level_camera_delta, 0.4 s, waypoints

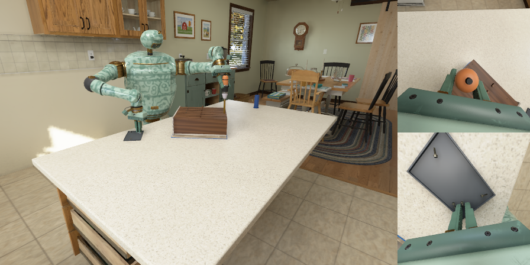R -364 465 1277, 0 100 0, -92 0 39, 9. L 156 197 1308, 26 85 -47, -87 0 -49, 35. Base. Camera 1240, 0 35 94, 100 0 0

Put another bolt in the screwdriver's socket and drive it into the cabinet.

R501501499500500500498 L501507499501500500465 B500500500
